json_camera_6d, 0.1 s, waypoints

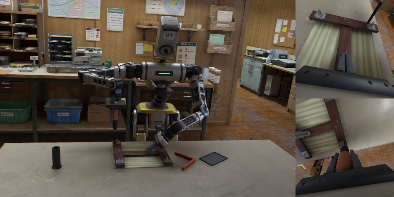R -188 118 1601, -6 96 29, -99 -2 -15, 34. L 0 294 1586, -79 61 10, -10 -28 95, 2. Base. Camera 1515, 6 -96 -28
{"right": {"position": [-0.188, 0.118, 1.601], "rotation": [0.138, 0.294, -0.946, -0.988, -0.019, -0.150], "gripper": 0.034}, "left": {"position": [0.000, 0.294, 1.586], "rotation": [-0.610, -0.740, -0.283, -0.101, -0.281, 0.954], "gripper": 0.002}, "base": [0.000, 0.000, 0.000]}

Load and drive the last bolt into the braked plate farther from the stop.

{"right": {"position": [-0.187, 0.115, 1.600], "rotation": [0.139, 0.289, -0.947, -0.989, -0.015, -0.150], "gripper": 0.025}, "left": {"position": [0.000, 0.296, 1.586], "rotation": [-0.613, -0.737, -0.283, -0.101, -0.283, 0.954], "gripper": 0.000}, "base": [0.000, 0.000, 0.000]}
